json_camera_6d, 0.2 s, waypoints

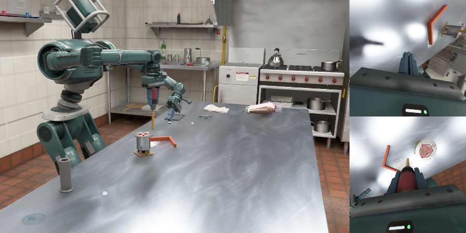R -102 -70 1632, -1 97 23, -63 17 -76, 35. L -31 11 2002, -29 85 -45, -39 -53 -75, 2. Base. Camera 553, 1 -97 -24
{"right": {"position": [-0.102, -0.070, 1.632], "rotation": [0.779, 0.152, -0.608, -0.626, 0.171, -0.760], "gripper": 0.035}, "left": {"position": [-0.031, 0.011, 2.002], "rotation": [0.875, 0.040, -0.482, -0.390, -0.530, -0.753], "gripper": 0.002}, "base": [0.000, 0.000, 0.000]}

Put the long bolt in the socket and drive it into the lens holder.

{"right": {"position": [-0.102, -0.071, 1.632], "rotation": [0.779, 0.152, -0.608, -0.627, 0.171, -0.760], "gripper": 0.000}, "left": {"position": [-0.041, 0.023, 1.951], "rotation": [0.756, -0.146, -0.639, -0.569, -0.631, -0.528], "gripper": 0.003}, "base": [0.000, 0.000, 0.000]}
